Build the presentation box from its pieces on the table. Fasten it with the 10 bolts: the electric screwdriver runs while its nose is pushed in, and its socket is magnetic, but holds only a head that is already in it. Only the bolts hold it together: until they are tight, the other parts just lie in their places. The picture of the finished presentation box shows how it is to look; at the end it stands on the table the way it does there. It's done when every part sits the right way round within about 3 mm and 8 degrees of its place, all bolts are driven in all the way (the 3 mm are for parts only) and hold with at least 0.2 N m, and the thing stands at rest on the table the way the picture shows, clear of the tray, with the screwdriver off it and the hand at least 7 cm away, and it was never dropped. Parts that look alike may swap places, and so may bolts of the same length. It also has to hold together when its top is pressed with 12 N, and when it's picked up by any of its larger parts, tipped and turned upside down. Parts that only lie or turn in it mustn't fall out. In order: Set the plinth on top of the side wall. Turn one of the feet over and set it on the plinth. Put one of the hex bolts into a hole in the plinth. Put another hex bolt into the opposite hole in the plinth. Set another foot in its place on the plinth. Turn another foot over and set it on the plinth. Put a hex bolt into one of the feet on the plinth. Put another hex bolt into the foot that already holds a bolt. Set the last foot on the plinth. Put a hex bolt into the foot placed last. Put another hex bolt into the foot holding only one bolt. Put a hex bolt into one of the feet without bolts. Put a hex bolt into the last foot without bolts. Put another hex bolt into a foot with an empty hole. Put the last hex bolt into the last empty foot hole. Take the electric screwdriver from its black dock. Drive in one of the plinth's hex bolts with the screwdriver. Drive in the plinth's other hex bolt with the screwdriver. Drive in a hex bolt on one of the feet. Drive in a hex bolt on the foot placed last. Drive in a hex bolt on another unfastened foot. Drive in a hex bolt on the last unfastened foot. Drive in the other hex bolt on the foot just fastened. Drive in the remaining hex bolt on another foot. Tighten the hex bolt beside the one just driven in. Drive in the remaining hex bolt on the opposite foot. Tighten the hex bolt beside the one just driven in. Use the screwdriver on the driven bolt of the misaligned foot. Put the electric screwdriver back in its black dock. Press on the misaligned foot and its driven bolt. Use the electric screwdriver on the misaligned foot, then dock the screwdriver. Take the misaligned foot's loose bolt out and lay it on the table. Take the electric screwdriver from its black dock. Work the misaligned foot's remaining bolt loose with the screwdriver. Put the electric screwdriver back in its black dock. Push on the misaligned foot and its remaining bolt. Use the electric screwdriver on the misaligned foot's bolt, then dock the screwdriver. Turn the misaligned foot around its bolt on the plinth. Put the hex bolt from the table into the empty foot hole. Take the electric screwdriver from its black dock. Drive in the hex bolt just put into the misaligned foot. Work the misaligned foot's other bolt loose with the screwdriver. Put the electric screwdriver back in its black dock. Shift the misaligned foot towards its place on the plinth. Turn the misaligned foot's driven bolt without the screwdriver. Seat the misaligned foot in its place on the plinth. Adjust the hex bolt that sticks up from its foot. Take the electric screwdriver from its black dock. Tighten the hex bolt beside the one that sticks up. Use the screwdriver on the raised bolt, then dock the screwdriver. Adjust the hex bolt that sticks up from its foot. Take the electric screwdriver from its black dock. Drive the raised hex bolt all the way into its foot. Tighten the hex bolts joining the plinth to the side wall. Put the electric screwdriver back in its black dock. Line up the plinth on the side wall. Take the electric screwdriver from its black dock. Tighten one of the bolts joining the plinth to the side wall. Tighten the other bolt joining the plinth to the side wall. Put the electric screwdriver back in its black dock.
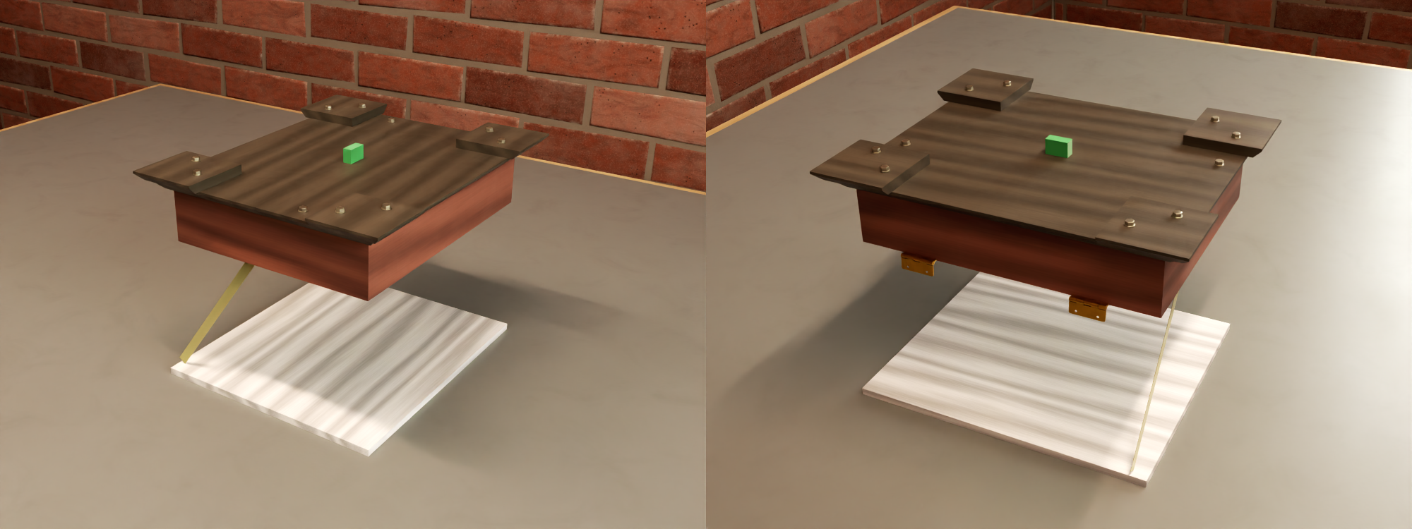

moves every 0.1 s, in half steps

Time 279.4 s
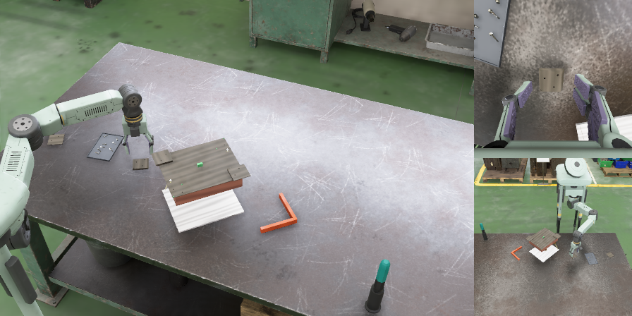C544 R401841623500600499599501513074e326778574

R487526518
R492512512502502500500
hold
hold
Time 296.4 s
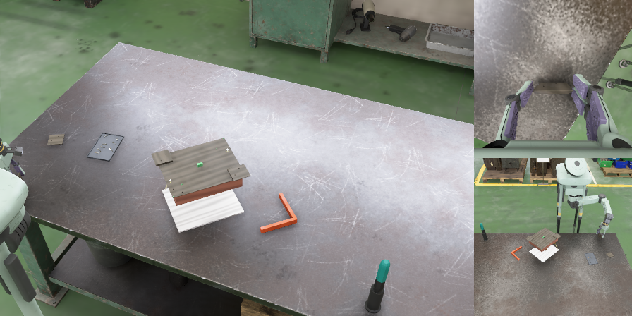C544 R296846587516599501508500400070e246782506

R504498499495500566500
R506500499493500566500
R508500499493500566500
R508498501495500566500
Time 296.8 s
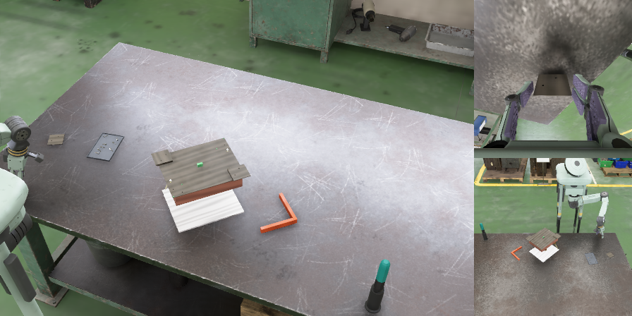C544 R297846587475597498508500400070e256766524

R508498501495500568500
R508498501493500568500
R508500501493498564500
R508500501494500560500e595504595
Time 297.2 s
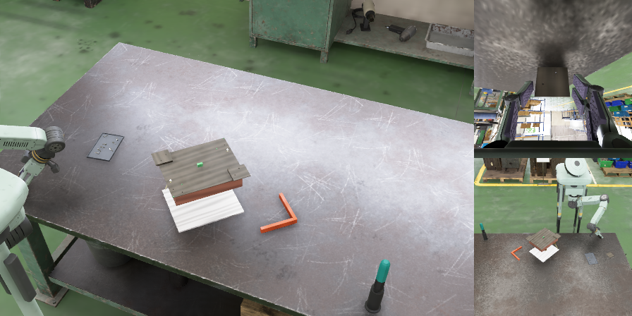C544 R298846587430571495508500400070e274761546

R508500501496500549500e592498575
R506500501496500535500
R504500499497500521500
hold
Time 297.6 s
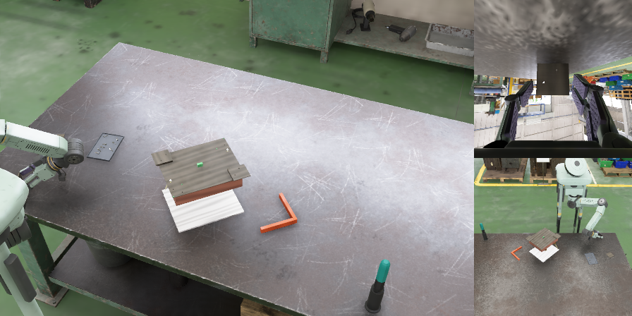C544 R299845587414550494508500400070e288761558

hold
hold
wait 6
R502500500
hold
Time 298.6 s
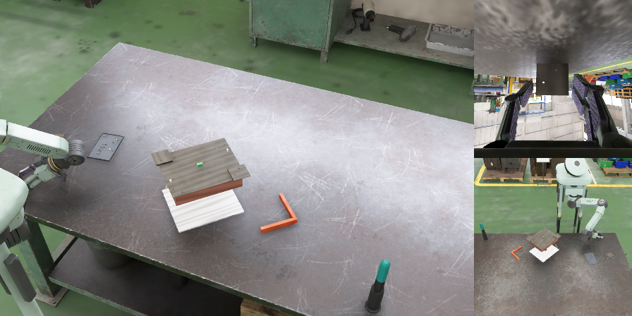C544 R300846587413549494507500400070e289762558

hold
R500500500500500500480
hold
hold
